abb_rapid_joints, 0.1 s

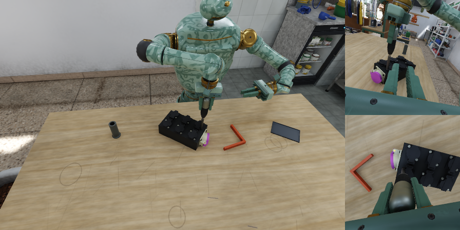R joints 122 26 -100 92 -111 105 41, 544 -105 235, 9 -1 -100, -17 -99 0, 34. L joints 49 58 -41 115 152 -51 124, 472 116 237, 10 -99 -8, -100 -10 0, 16. Torso joints 230. Base. Camera 1116 -328 797, -69 8 -72, 12 99 1
T_ROB_R: MoveAbsJ [122.5,25.8,-99.5,92.4,-110.7,105.5,41.4], vmax, fine, tool0;
T_ROB_R: g_MoveTo 34.3;
T_ROB_L: MoveAbsJ [48.9,58.2,-40.6,115.2,152.3,-51.1,123.7], vmax, fine, tool0;
T_ROB_L: g_MoveTo 15.8;
Set_torso [229.5];
Set_base [0.0,0.0,0.0];

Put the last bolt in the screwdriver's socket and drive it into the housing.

T_ROB_R: MoveAbsJ [121.8,25.7,-99.6,92.5,-111.0,105.0,41.8], vmax, fine, tool0;
T_ROB_R: g_MoveTo 23.9;
T_ROB_L: MoveAbsJ [49.0,58.1,-40.7,115.0,152.3,-51.2,123.8], vmax, fine, tool0;
